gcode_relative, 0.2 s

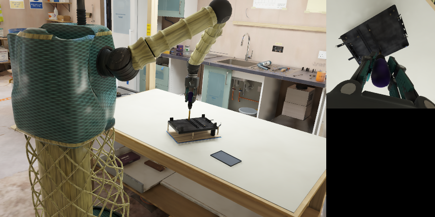R 632 -367 230, 1 1 -100, -7 100 1, 32. Base. Camera -1062 -978 800, 85 40 -34, 44 -90 4

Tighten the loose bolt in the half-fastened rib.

G91 G1 X-0.1 Y0.3 Z-3.9 A0.0 B0.0 C0.0 S0.2
